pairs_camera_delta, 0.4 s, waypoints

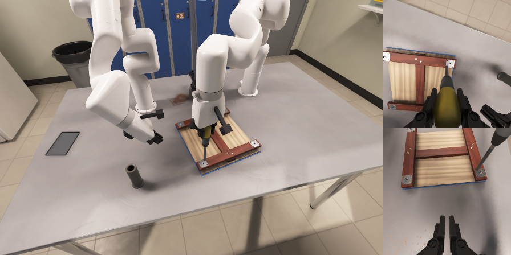R -144 42 712, 53 47 71, 31 67 -67, 8. L 52 8 613, 1 71 71, -86 36 -35, 34. Camera 658, -2 -71 -71

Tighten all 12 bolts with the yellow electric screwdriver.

R: position x=+0 y=+0 z=+0 grip=+1 | L: position x=+0 y=+6 z=+7 rotation rx=+0.3 ry=+0.1 rz=+0.0 grip=-34
